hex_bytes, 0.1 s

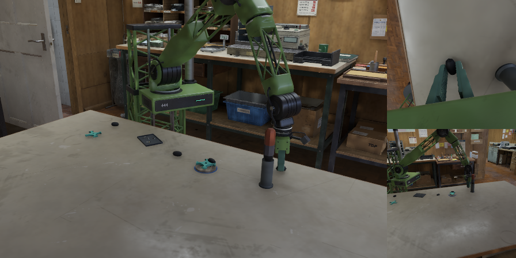R 319 592 1160, 4 100 -1, -21 0 -98, 20. Base. Camera 599, 0 35 94, 100 0 0

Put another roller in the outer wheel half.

7FE7FE7BC8087F07F2DE2800800800
